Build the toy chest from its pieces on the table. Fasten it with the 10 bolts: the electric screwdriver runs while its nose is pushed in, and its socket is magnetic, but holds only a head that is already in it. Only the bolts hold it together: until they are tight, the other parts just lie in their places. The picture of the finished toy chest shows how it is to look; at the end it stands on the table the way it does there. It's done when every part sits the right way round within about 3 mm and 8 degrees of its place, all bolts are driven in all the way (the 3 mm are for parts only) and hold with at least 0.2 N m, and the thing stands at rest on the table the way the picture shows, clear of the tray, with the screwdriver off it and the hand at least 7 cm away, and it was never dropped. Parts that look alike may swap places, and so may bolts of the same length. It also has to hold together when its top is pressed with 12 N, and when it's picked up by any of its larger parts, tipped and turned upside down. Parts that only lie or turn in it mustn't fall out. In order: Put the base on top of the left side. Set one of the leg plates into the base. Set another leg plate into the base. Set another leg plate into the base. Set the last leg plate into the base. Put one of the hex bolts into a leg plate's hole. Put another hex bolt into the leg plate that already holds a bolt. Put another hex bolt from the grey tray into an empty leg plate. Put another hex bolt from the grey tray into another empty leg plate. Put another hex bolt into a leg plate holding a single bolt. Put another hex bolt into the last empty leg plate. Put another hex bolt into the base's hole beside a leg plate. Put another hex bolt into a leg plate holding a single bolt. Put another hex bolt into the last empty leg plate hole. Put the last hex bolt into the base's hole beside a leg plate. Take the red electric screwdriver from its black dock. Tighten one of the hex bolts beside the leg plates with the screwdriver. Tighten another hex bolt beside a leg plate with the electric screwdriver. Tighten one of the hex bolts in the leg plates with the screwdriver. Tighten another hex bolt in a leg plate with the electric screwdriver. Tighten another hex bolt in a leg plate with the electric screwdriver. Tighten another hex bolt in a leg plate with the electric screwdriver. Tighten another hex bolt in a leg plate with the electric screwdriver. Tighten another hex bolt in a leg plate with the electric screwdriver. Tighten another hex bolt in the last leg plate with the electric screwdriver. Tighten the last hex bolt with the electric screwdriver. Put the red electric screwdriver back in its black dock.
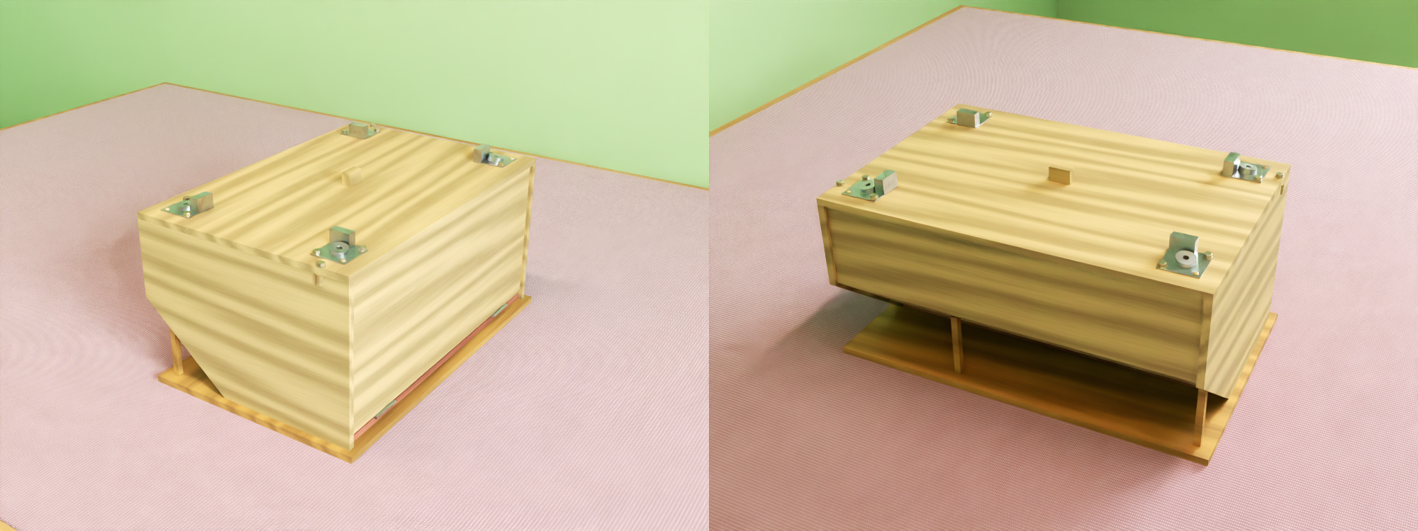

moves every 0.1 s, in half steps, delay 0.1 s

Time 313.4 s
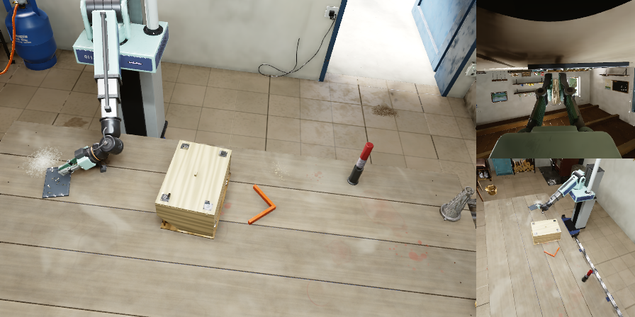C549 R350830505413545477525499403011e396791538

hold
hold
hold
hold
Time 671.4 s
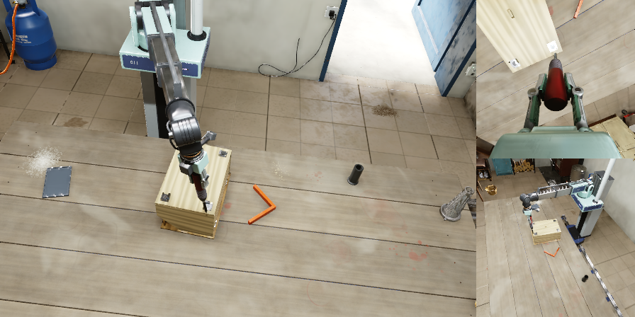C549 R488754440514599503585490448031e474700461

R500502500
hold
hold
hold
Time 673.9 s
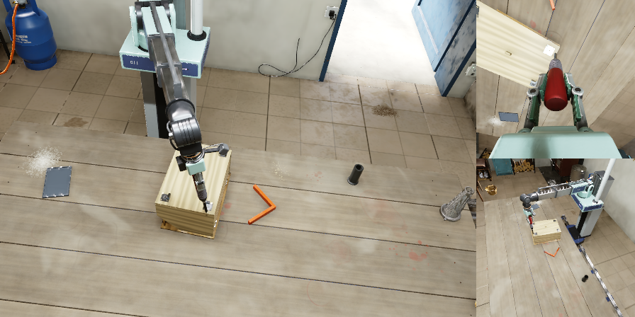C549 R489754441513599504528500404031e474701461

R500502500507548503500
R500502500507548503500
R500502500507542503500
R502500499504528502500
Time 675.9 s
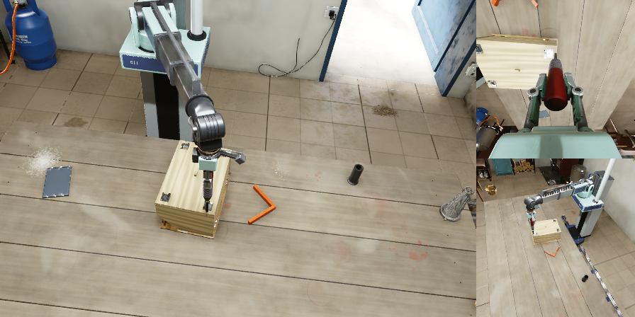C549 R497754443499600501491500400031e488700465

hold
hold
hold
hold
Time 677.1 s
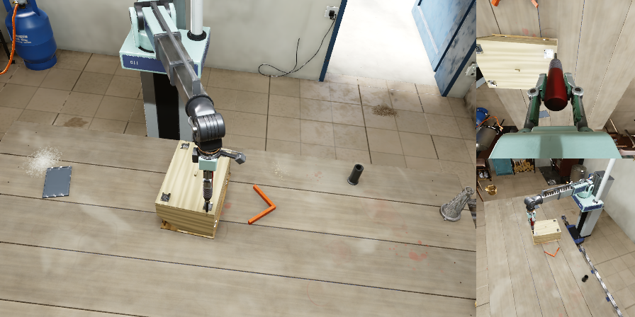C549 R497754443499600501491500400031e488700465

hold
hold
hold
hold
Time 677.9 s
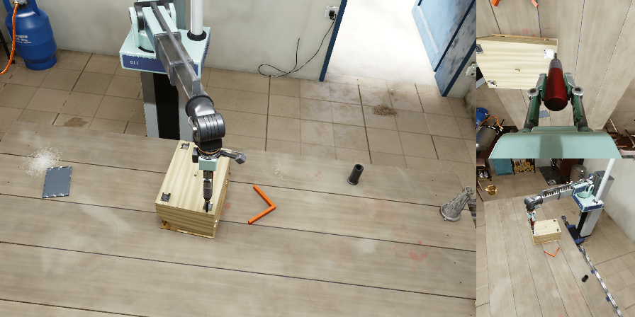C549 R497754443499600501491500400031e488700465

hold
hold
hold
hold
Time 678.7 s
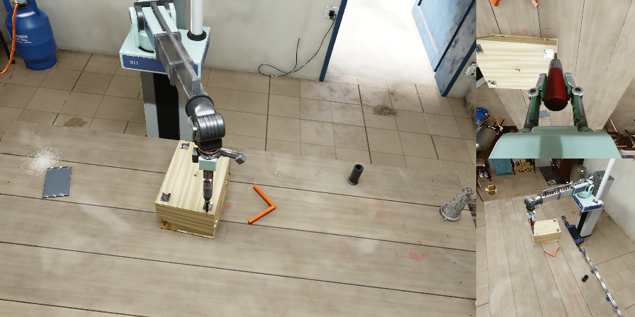C549 R497754443499600501491500400031e488700465

hold
hold
hold
hold
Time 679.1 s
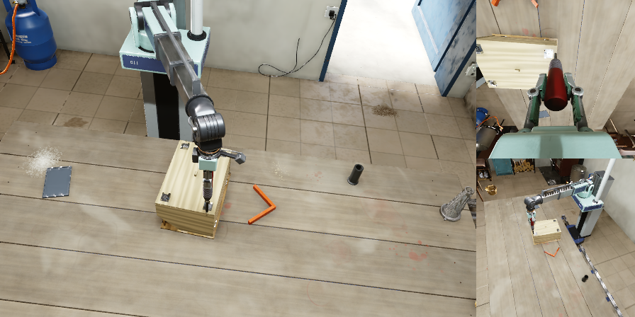C549 R497754443499600501491500400031e488700465

hold
hold
hold
hold
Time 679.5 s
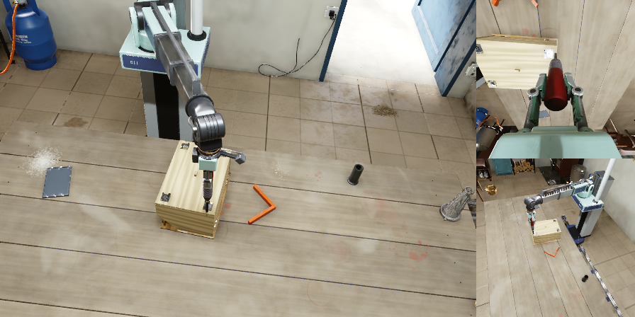C549 R497754443499600501491500400031e488700465

hold
hold
hold
hold
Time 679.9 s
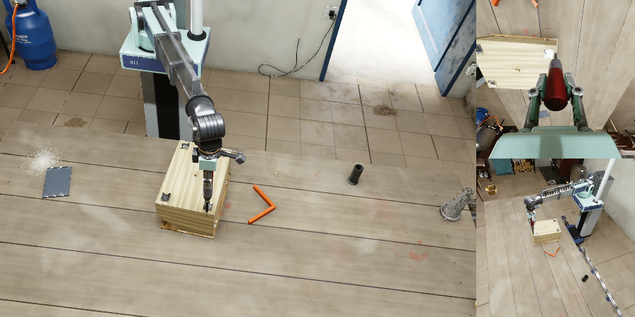C549 R497754443499600501491500400031e488700465

hold
hold
hold
hold
hold
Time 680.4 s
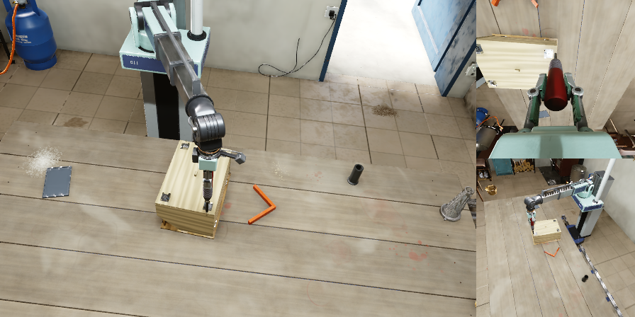C549 R497754443499600501491500400031e488700465

hold
hold
hold
hold
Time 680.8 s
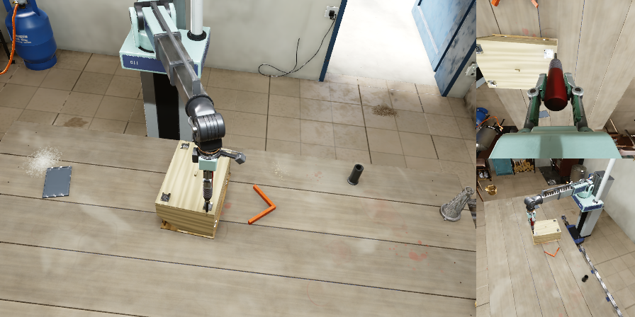C549 R497754443499600501491500400031e488700465

R500502500
R502498499
R502496499
R502494499
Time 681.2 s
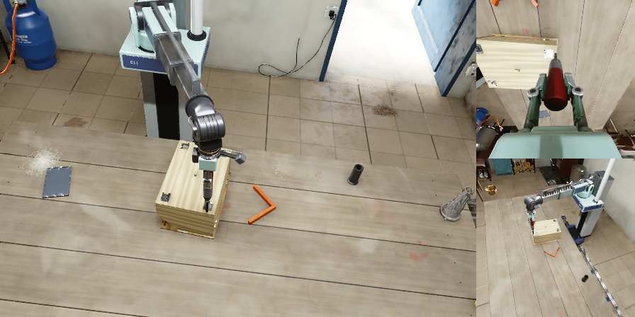C549 R497754443499600501491501400031e488700465

R500492500
R500488500
R500486500
R502486499
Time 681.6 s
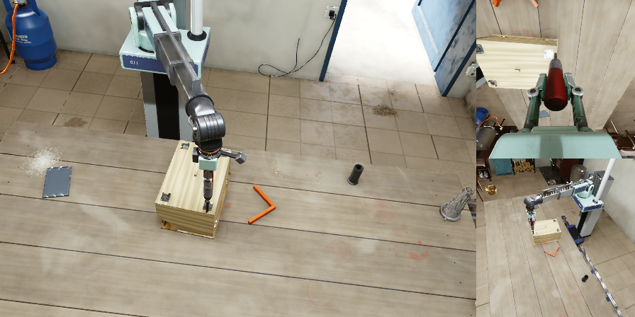C549 R497753443499600501491501400031e488698465

R502488499
hold
hold
hold
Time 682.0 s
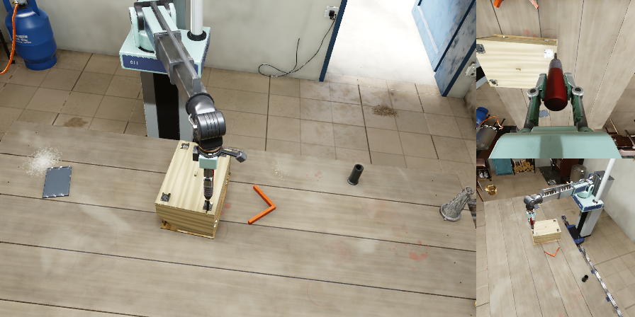C549 R497751442499600501491501400031e488697464

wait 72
R498502501
R496508501
R494510502
R496508501
R498506501
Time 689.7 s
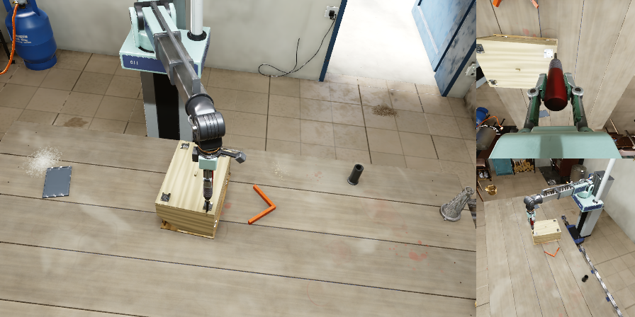C549 R497752443499600501491501400031e487698464

R500504500
R500504500
R500502500
R500504500
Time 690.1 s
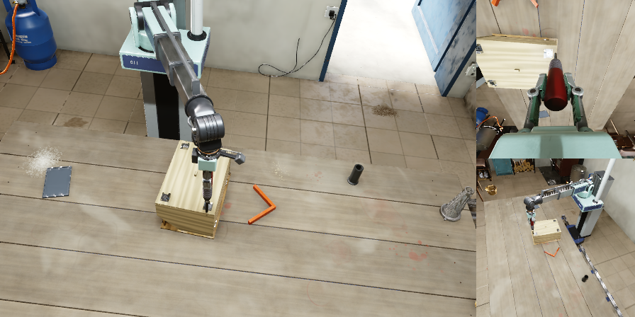C549 R496754443499600501491501400031e487700464

R503508500
R503512500500500500500
R503516500
R503516500
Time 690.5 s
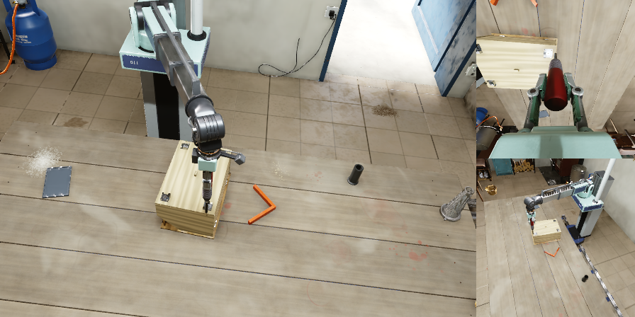C549 R496754443498600500491500400031e488700465

R502514499
hold
hold
hold
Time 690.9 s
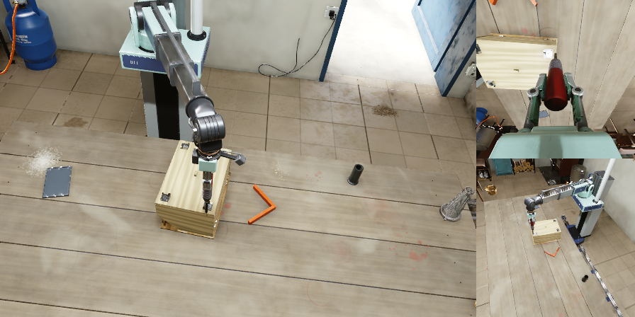C549 R496755443498600500491500400031e488701465

R504514499
hold
hold
hold
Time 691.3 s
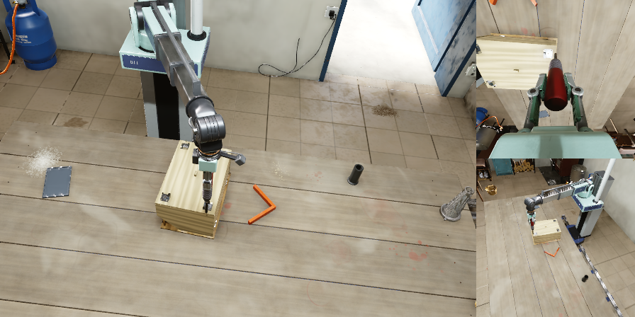C549 R497755443498600500491500400031e488701465

hold
hold
R502514499
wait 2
R502516499
hold
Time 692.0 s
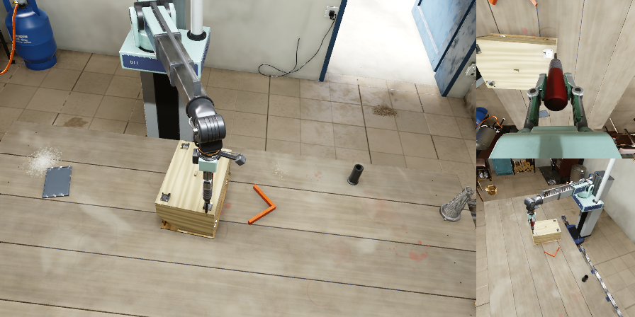C549 R497755443498600500491500400031e488701465

hold
hold
R500500497500500500500
R502500499
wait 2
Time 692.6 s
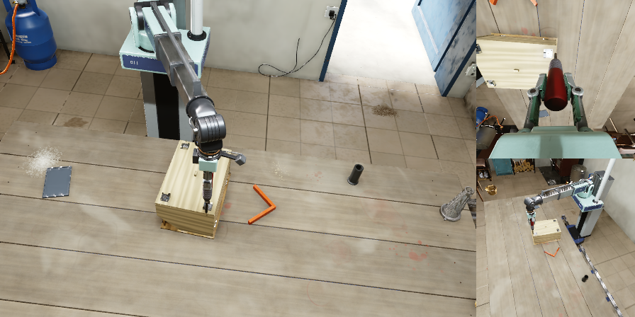C549 R497754443498600500491500400031e488700464

hold
hold
hold
hold
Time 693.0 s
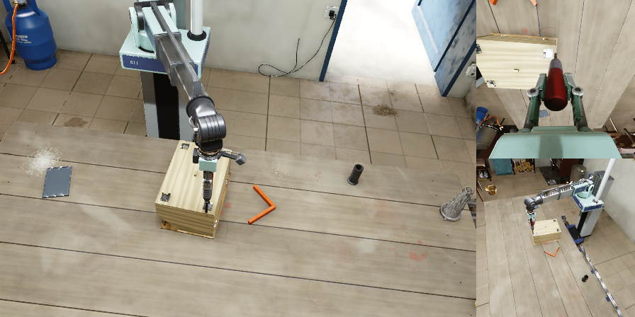C549 R497754443498600500491500400031e488700465

hold
hold
hold
hold
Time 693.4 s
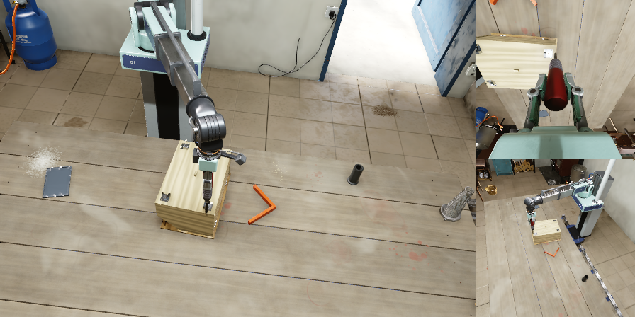C549 R497754443498600500491500400031e488700465

hold
hold
hold
hold
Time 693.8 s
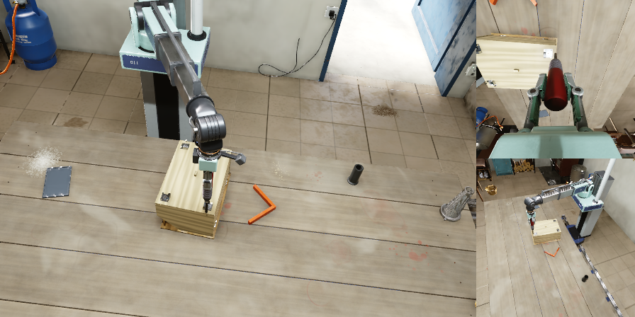C549 R497754443498600500491500400031e488700465

hold
hold
hold
hold
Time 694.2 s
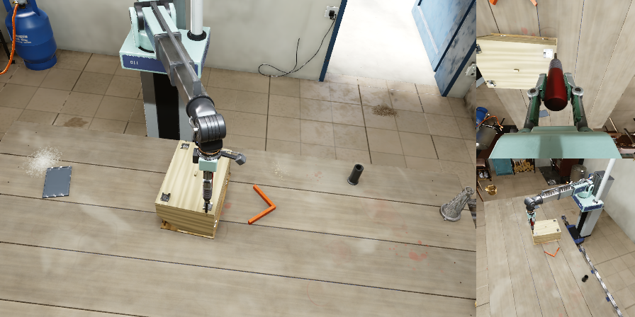C549 R497754443498600500491500400031e488700465

hold
hold
hold
hold
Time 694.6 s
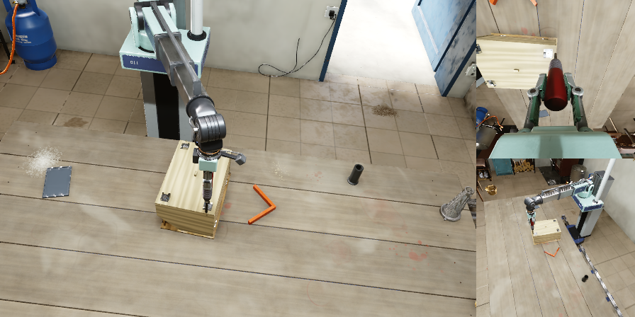C549 R497754443498600500491500400031e488700465

hold
hold
hold
hold
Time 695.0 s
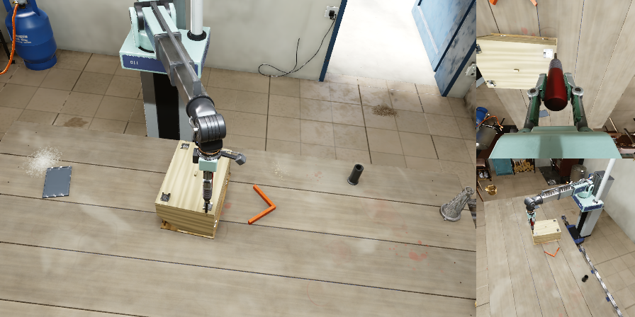C549 R497754443498600500491500400031e488700465

hold
hold
hold
hold
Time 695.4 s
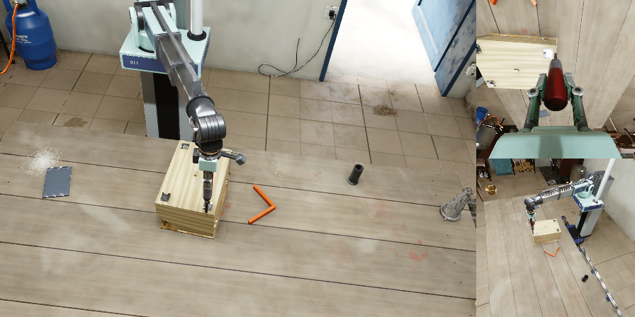C549 R497754443498600500491500400031e488700465

hold
hold
hold
hold
hold
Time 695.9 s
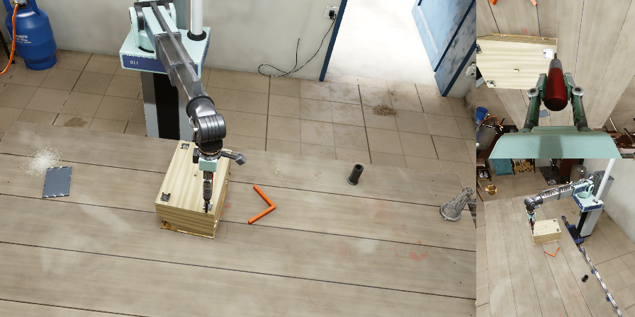C549 R497754443498600500491500400031e488700465

hold
hold
hold
hold
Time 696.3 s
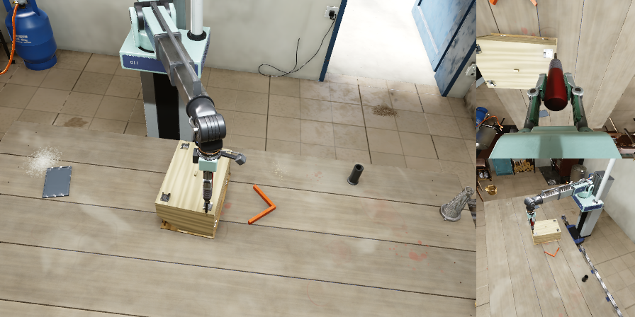C549 R497754443498600500491500400031e488700465

hold
hold
hold
hold
hold
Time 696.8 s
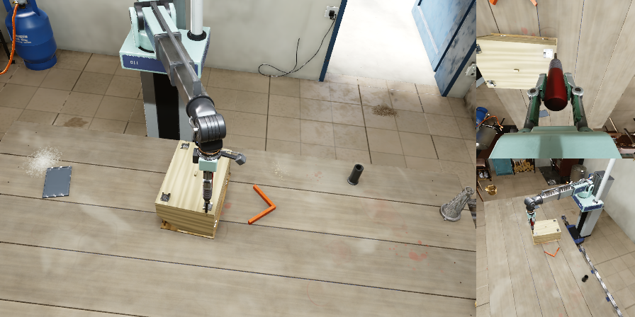C549 R497754443498600500491500400031e488700465

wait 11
R500504500500500497500
R500502500
R500498500
R502496499
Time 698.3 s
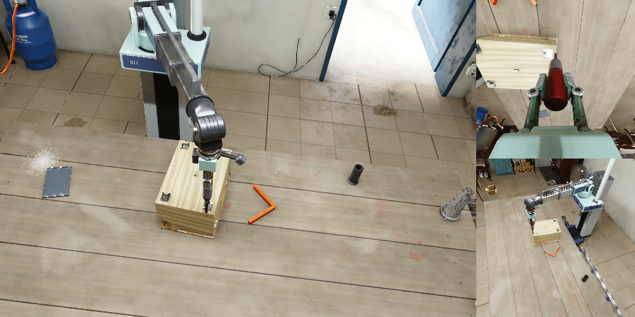C549 R496754443498600500491500400031e488700465

R503494500
R502492499
R500488500
R502486499
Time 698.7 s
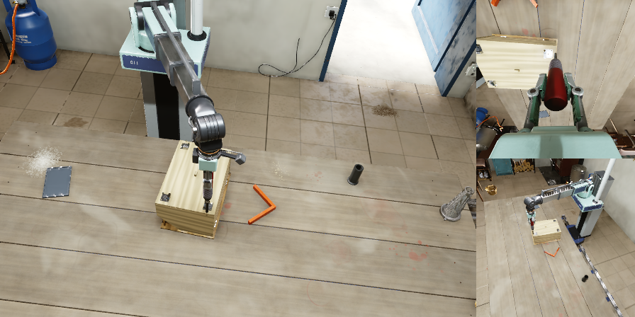C549 R497754443499600501491500400031e488699465

R504486499
hold
hold
hold
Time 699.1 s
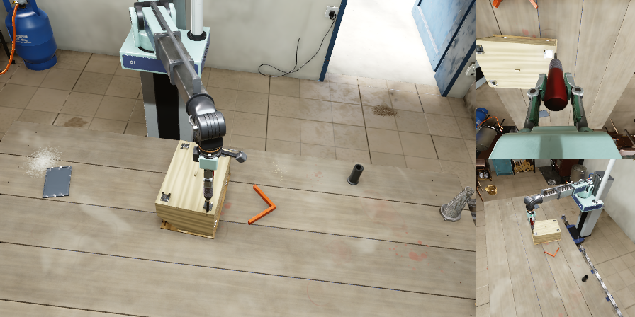C549 R497752442499600500491500400031e488698464

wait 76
R498500501
R497504502
R495508503
R497510502
R498508501
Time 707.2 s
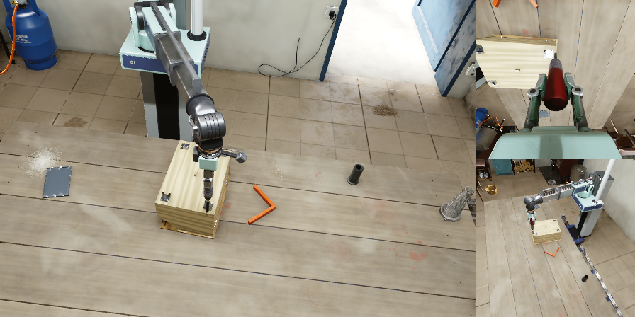C549 R497752443499600500491500400031e488699465

R500506500
hold
R500504500
R502506499
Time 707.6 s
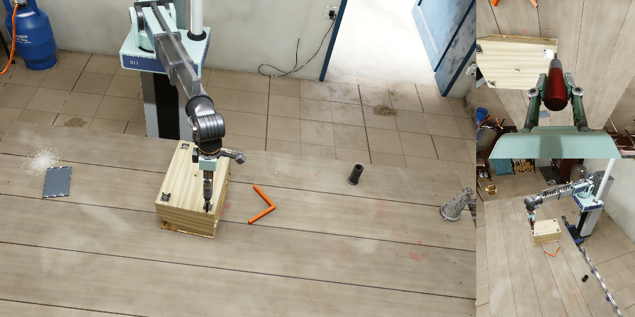C549 R497754443499600500491500400031e488700465

R504510502
R504514502
R501514502
R500514500
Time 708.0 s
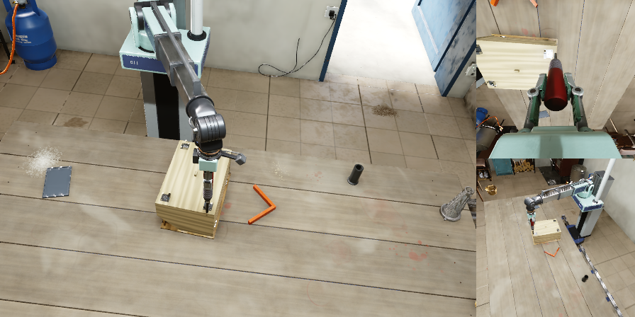C549 R497755443498600500491500400031e488701465

R502512499
hold
hold
R500510500
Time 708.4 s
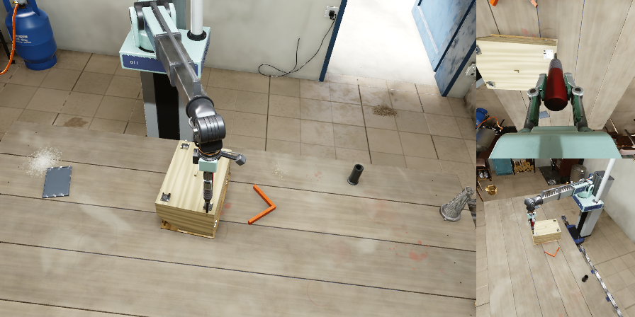C549 R497755443498600500491500400031e488701465

R500512500
hold
hold
hold
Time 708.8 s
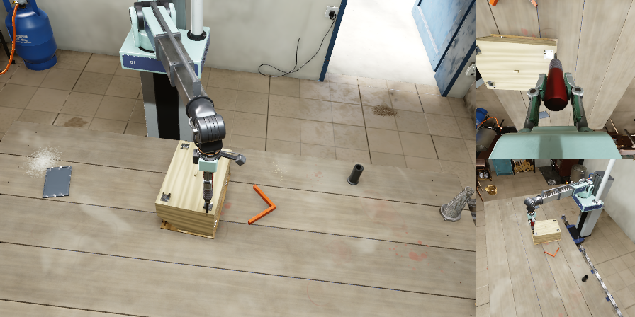C549 R497755443499600500491500400031e488701465

hold
R500512500
hold
hold
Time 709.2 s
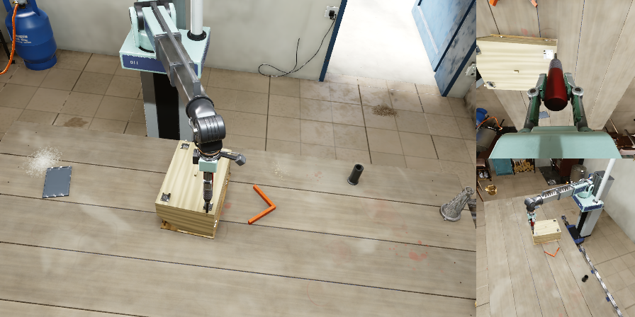C549 R497756443499600500491500400031e488701465

hold
hold
hold
hold
